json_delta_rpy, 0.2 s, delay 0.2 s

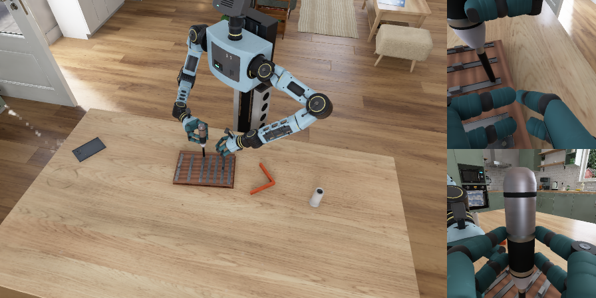R 417 157 175, 17 99 0, 99 -17 0, 26, tips 18 -22 130, 19 20 130, -19 21 131, -19 -21 131. L 347 188 79, 34 -74 -57, -91 -42 0, 0, tips 1 -1 132, 19 -13 105, -19 -13 106, -19 13 106. Base. Camera 956 874 1166, -44 -46 -77, -72 69 -1

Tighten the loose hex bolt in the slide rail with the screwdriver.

{"right": {"position": {"x": -0.1, "y": -0.2, "z": -0.5}, "grip": 0.10}}
